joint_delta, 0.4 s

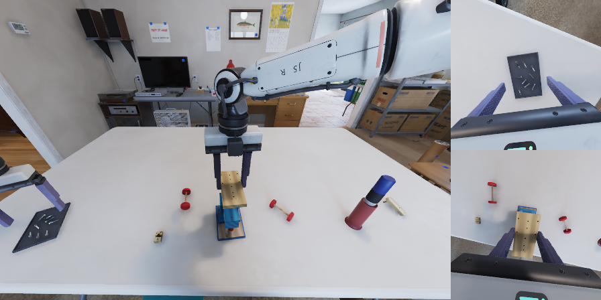R joints 130 4 -126 81 -43 73 49, 469 -17 183, -1 0 -100, 11 -99 0, 60. L joints 82 71 -80 58 86 -91 14, 457 615 59, 0 0 -100, -46 89 -1, 114. Torso joints 264. Base. Camera 159 0 494, 84 0 -54, 0 -100 0

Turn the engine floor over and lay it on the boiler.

R495498498502497493503490 B500500500
